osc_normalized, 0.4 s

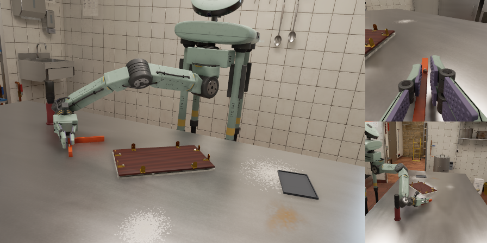R 782 -327 35, 68 70 -23, 72 -70 0, 12. Base. Camera 1493 331 403, -91 -30 -29, -34 94 8

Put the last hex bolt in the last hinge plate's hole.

[0.033, 0.032, -0.010, 0.000, 0.000, 0.033, 0.80, 0.000, 0.000, 0.000]
